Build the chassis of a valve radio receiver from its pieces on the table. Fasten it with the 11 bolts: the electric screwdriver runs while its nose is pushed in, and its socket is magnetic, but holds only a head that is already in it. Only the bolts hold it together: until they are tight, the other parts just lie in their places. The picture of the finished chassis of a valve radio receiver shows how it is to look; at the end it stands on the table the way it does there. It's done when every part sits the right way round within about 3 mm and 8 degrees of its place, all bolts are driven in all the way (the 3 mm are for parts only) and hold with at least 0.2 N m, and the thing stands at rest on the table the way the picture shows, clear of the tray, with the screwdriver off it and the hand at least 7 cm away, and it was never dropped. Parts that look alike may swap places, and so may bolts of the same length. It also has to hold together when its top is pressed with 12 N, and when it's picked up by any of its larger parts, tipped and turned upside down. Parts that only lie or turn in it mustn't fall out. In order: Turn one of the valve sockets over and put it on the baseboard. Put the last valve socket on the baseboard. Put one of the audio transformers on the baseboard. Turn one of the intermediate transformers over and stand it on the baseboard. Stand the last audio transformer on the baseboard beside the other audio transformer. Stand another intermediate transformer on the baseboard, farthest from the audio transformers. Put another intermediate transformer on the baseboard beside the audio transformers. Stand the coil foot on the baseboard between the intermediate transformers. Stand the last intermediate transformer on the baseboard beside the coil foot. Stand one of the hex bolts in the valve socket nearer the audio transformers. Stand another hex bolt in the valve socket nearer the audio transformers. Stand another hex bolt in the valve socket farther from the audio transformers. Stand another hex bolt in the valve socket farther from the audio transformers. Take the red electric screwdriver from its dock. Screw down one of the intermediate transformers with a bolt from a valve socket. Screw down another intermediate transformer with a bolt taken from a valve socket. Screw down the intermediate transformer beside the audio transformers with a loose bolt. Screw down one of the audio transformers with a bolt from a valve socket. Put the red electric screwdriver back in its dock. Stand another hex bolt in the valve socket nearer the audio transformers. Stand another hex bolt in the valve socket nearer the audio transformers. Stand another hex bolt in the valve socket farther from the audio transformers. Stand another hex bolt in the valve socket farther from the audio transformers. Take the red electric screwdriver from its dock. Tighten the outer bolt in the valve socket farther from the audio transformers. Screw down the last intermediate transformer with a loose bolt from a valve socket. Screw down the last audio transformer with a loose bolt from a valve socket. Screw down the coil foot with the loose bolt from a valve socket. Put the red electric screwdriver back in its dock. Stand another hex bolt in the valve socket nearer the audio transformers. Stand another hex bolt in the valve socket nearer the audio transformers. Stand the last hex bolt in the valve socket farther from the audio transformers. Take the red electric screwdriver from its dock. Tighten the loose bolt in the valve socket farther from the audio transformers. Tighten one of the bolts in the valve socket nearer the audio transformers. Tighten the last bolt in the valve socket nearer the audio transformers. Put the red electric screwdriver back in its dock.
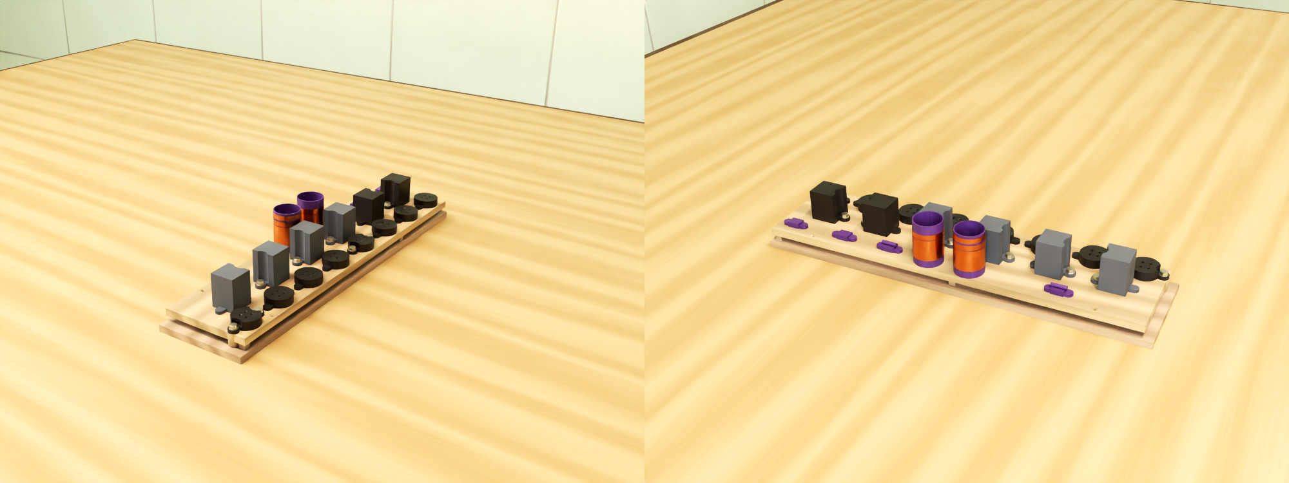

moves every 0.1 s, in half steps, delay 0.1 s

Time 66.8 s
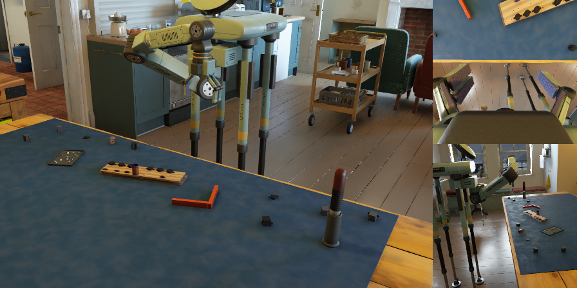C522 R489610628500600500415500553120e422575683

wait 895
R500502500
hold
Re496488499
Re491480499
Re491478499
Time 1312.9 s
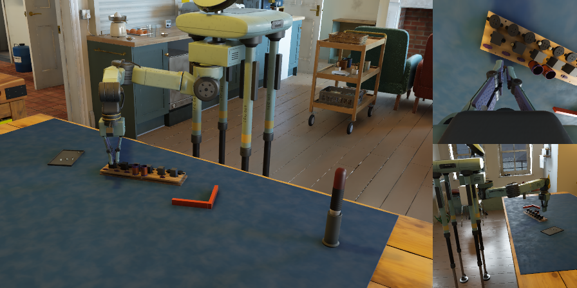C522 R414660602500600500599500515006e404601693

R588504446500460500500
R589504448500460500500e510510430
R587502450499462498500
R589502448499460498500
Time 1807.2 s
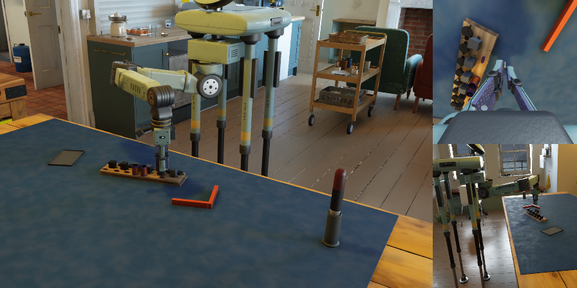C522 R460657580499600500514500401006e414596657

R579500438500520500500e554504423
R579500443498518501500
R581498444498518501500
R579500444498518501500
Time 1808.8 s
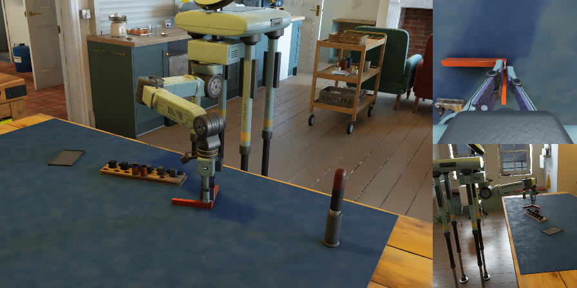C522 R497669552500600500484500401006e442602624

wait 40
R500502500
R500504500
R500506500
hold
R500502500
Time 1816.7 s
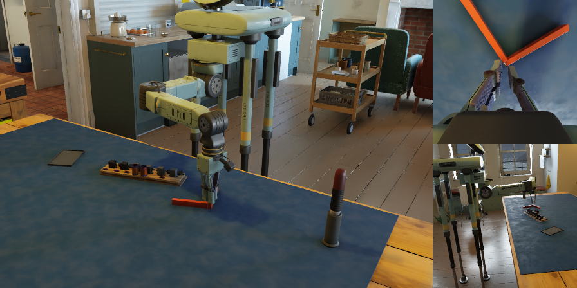C522 R500667550500600500561500579013e445607622

R500500506497428490500
R497500505493448477500
R493502504490472459500
R491502505489490445500
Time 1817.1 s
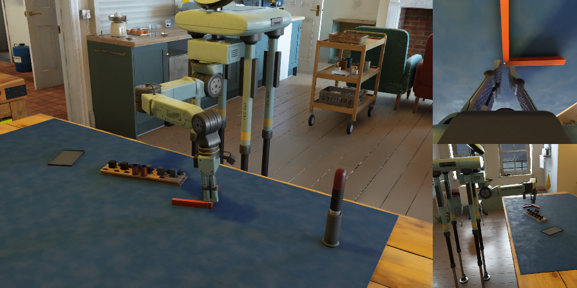C522 R500667551512599498518500598013e441610624

R490502503490500438500
R490504501491502438500
R489506499491500438500
R489506499490500438500
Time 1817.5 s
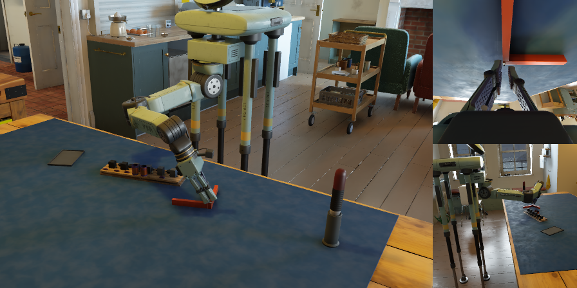C522 R498668552554584492516500599013e428626637

R490506501490500440500
R490508503491500442500
R492510502494500454500
R496508501495502470500
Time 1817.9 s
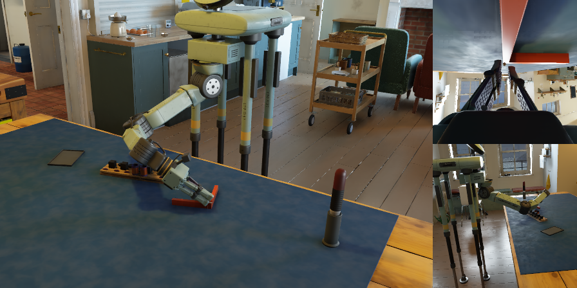C522 R496669552584552486516500599013e426648647

R498504501498500486500
R500502500
hold
hold
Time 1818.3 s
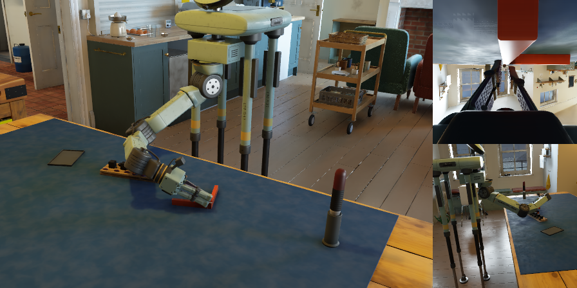C522 R496670552589544486516500599013e429654650

hold
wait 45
R500504500
R500506500
R501506498
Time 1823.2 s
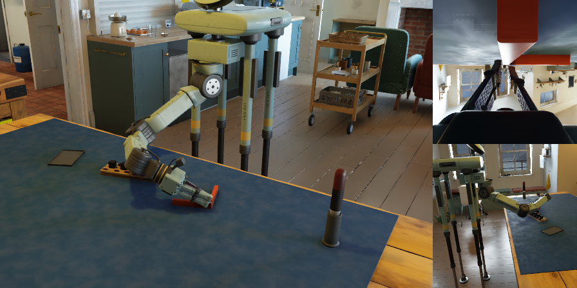C522 R496671552589544486516500599013e429654650

hold
R500500500
R500500500500500500493
hold
hold
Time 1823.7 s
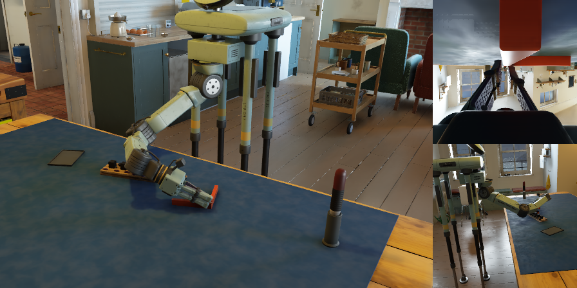C522 R496671552589544486516500599013e429654649

hold
hold
R500500500500500500497
hold
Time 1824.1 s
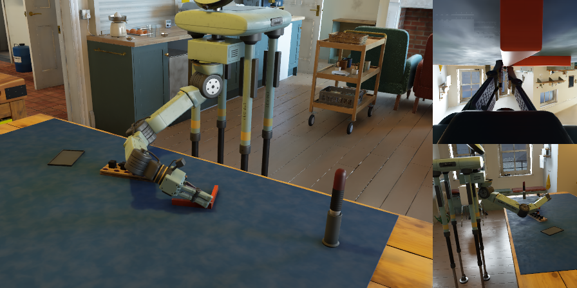C522 R496671552589544486516500599006e429654649

hold
hold
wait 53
R500492500
R500476500
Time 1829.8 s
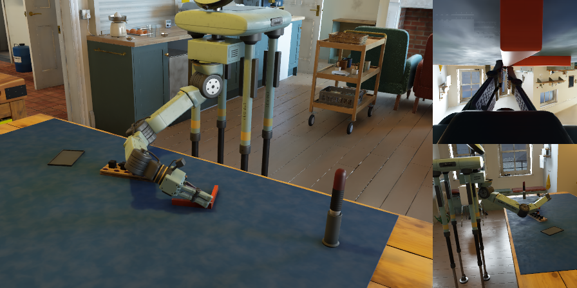C522 R496671552589544486516500599006e429654649

R500454500499500502500
R500432506494498506500
R492430523483490513500
R477456547465478529500
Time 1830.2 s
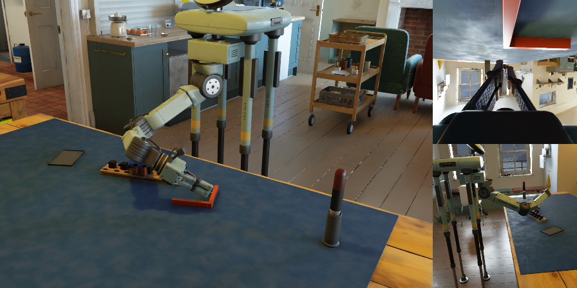C522 R496660553587546485514504599006e427650649

R467484562452468540500
R465498569449462545500
R467504569453458546500
R466504567455454545500
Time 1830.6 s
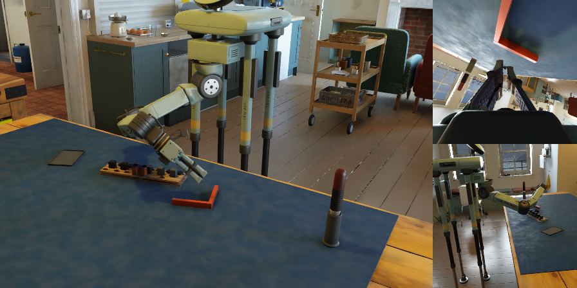C522 R489656566574566485485537591006e419644656

R467502564459450544500
R468502566462446545500
R466502567466444546500
R462502566470442547500
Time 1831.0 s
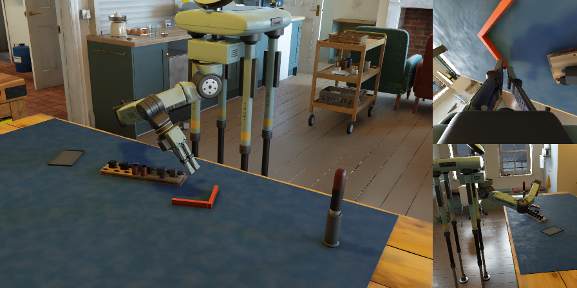C522 R482656581554583486440549563006e412638665

R461502564476440545500
R463504564480438544500
R465502563482438545500e484468524
R467500564486436544500
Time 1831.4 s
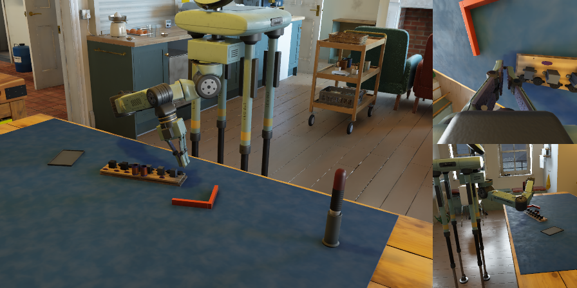C522 R473657595529595487407531519006e408631672

R471502557493442540500e486452523
R476510545497452532500e486434523
R483522532501466523500
R489536520502482512500
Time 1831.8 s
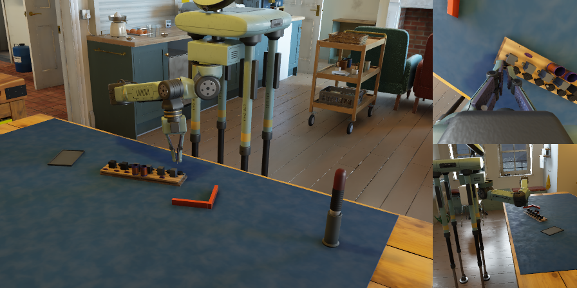C522 R467660607505599489403502477006e404619678

R498538507501494504500
R501538502
R500526500
R500512500
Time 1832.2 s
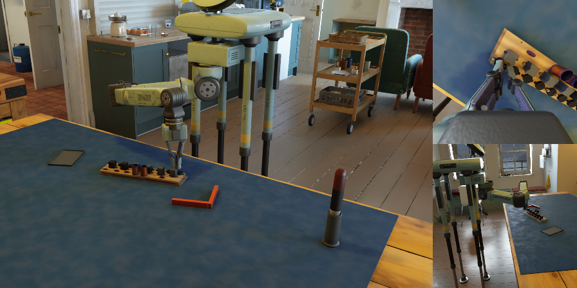C522 R467667608503599490403500474006e404622679

hold
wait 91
R500502500
R498506501
R498506501
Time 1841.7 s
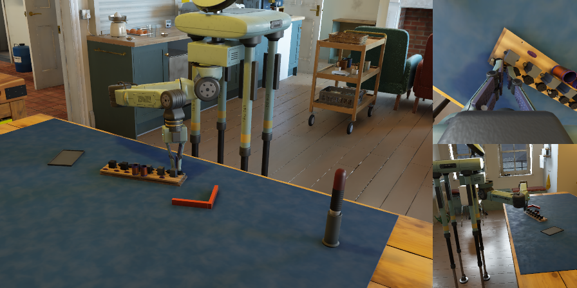C522 R467668608503599490403501474006e404622680

R500504500
hold
R500502500
R500502500
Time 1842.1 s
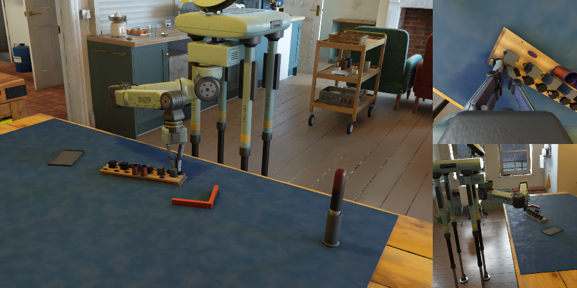C522 R467669608503599490403501474006e404623680

R502502501
R502504501
R500506500
hold
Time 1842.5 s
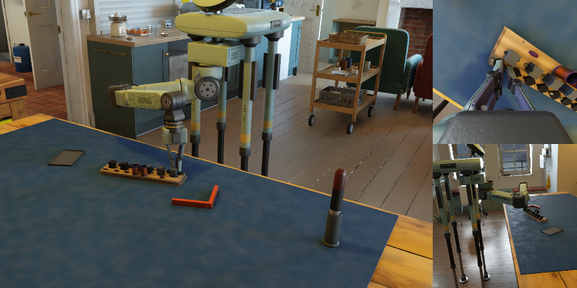C522 R467669608503599490403500474006e404623680

hold
hold
hold
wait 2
R499502498498500501503
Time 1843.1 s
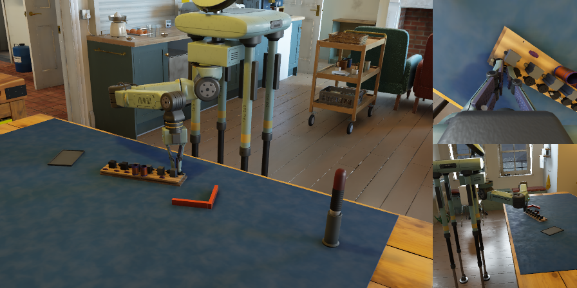C522 R467669608503599490403501474006e404623680

R499500498
R500500500500500500500
hold
R500498500
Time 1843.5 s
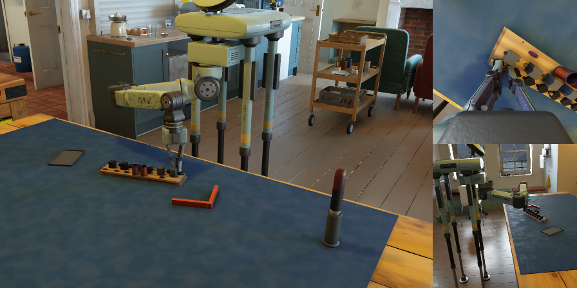C522 R467669608503599489403500474009e404623680

R500492500
R500486500
R501484502
R501486502
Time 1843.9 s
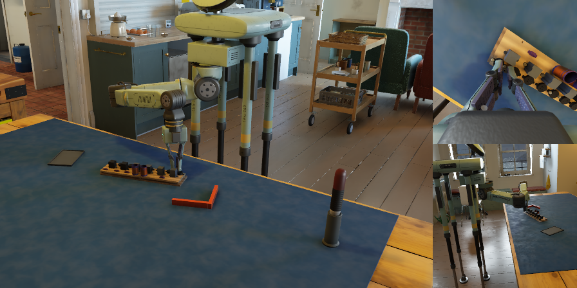C522 R467668608503599489403500474009e404622680

hold
hold
hold
hold
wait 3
